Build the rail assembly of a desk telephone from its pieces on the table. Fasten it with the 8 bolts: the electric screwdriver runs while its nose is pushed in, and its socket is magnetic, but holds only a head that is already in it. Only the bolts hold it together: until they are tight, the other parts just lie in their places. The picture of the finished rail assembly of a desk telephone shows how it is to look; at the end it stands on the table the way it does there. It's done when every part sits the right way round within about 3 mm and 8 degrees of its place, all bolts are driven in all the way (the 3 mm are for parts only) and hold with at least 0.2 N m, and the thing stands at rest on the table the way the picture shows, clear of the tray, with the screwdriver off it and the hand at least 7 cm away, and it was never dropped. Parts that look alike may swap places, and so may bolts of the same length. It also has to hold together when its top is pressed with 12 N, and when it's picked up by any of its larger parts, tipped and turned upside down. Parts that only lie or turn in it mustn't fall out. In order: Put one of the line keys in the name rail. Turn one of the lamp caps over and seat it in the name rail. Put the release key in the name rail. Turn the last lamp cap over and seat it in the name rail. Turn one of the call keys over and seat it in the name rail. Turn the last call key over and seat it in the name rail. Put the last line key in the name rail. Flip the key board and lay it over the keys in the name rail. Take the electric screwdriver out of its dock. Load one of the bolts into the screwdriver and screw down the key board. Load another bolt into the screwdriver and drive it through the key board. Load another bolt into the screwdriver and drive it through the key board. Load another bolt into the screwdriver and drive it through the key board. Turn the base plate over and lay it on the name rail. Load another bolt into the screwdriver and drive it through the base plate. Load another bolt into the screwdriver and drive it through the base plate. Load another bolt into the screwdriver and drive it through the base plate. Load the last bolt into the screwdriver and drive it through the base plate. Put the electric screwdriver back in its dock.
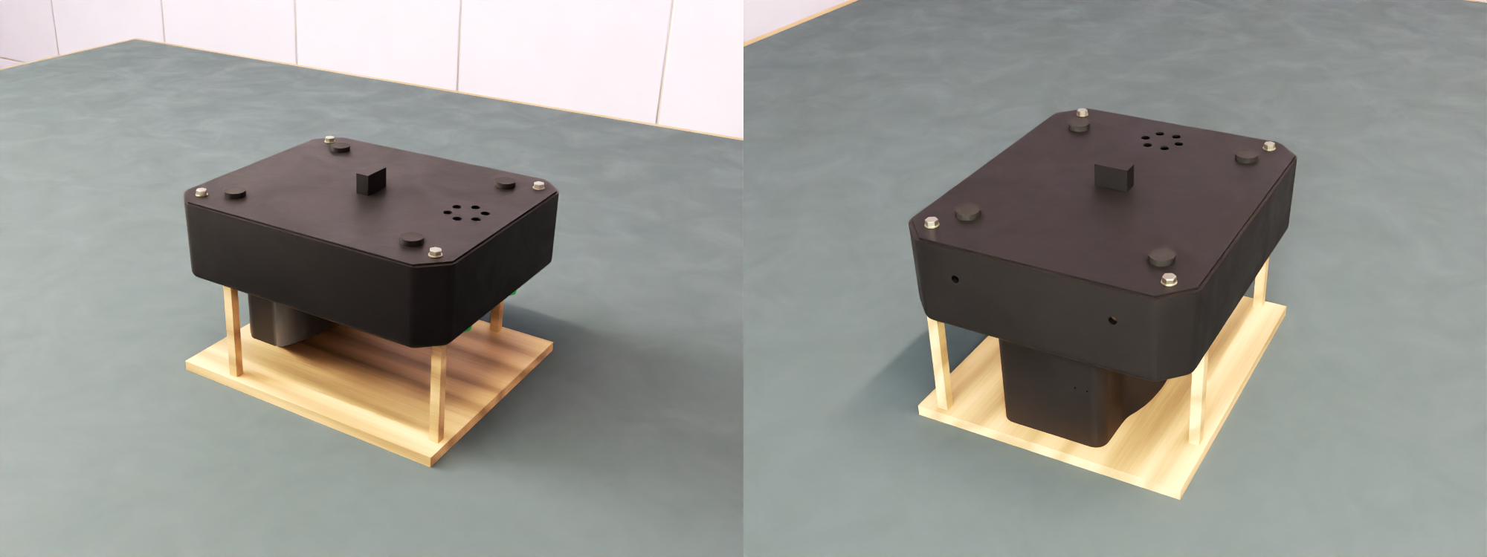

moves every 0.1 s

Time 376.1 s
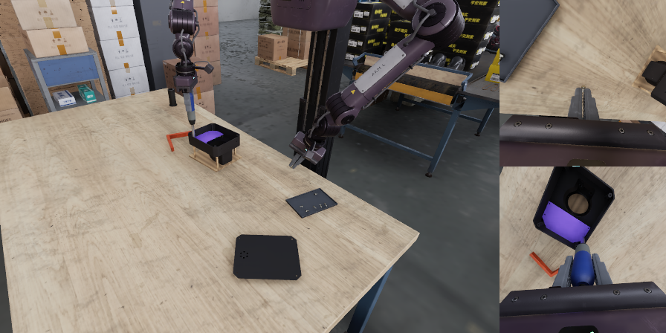C534 R444601503500600501491501400030e442489564 L538639468462587532423451542002e610519437

L478491522494532523500
L479491521493530523500
L479491520492528523500
L480492521491527524500
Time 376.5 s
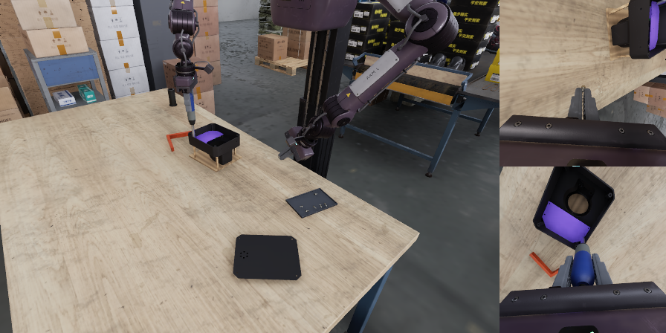C534 R444601503500600501491501400030e442489564 L529636477450575543470439573002e607521437

L480491521490526525500e488507499
L482491521489524526500
L481491520488523527500
L481491520487522527500
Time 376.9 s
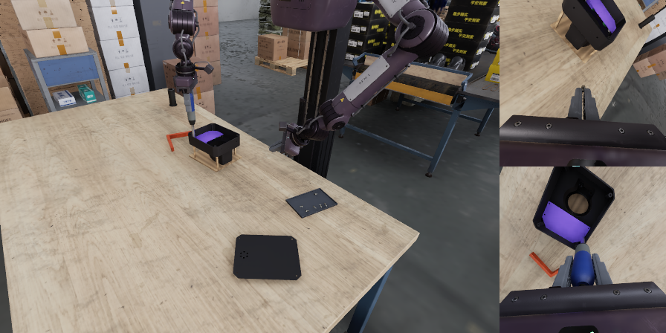C534 R444602503500600501491501400030e442490564 L520632485440561551524452585002e602525437

L481491520487520527500
L482491521486519528500
L484492518487516526500
L486493515489513522500
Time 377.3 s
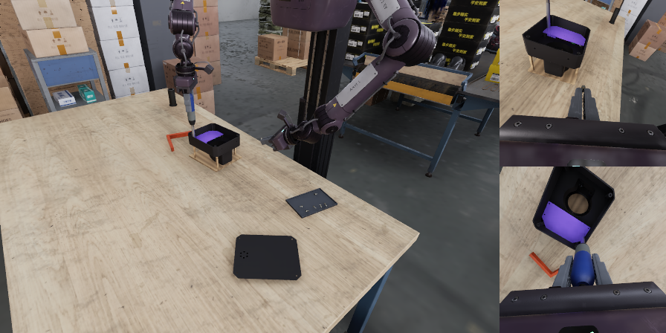C534 R444602503500600500491500400030e442490564 L513629493433546558559486579002e597530438

L490494511492509516500
L494496507495505509500
L497498504498502504500
hold
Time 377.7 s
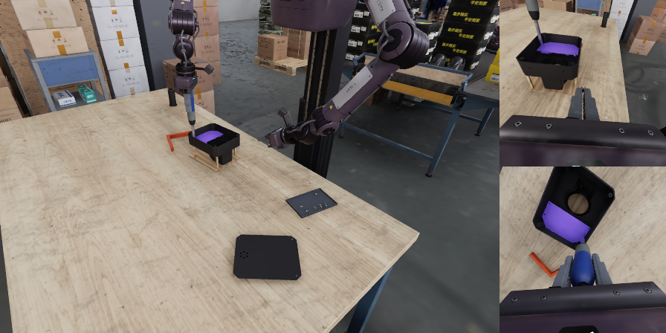C534 R444602504500600500491500400030e442490564 L510628496431541560566500575002e594532439

hold
L500499501500500500500
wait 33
R500501501
R501498501
R503498503498500502500
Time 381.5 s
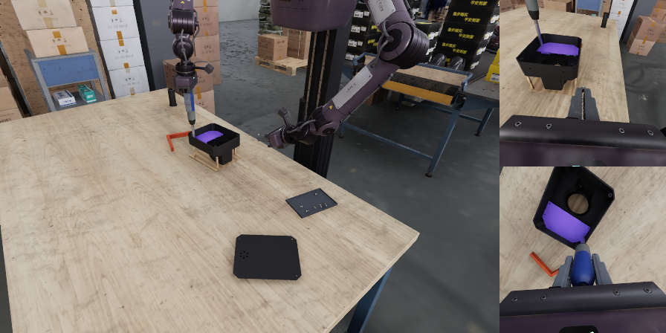C534 R444601503500600501491501400030e442489564 L510628496431541560566499575002e595532439

R505500505497500504500
R508500507495500506500
R510500509493501507500
R511500510492501508500 L500500501
